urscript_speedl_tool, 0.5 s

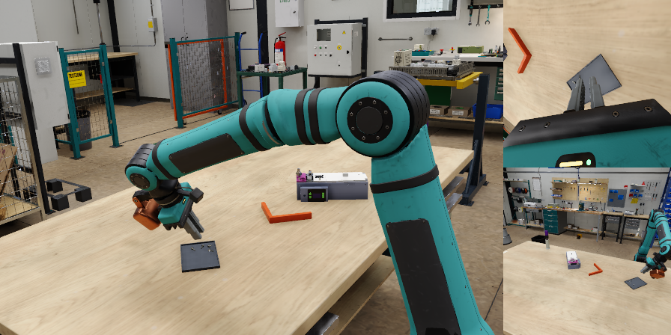R -158 505 1091, 38 87 31, -23 41 -88, 11. Base. Camera 1361, -1 30 95, 100 5 0

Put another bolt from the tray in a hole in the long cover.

speedl(in_tool([-0.015, -0.024, 0.028, 0.08, 0.28, 1.35]), a=5)
rq_move(230)
set_base([0.000, 0.000, 0.000])
